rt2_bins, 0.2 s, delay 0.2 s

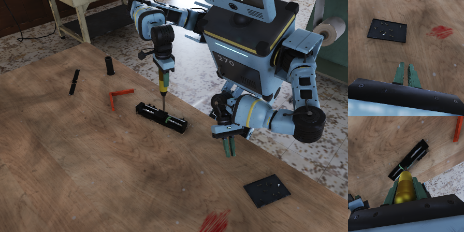R 471 -120 235, 0 0 -100, -34 -94 0, 35. L 468 248 68, 33 56 -76, 86 -51 0, 11. Base. Camera 1092 535 879, -53 -50 -68, -70 72 1

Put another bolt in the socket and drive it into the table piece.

0 128 128 128 128 128 128 197 122 145 127 111 132 185 229 128 128 128
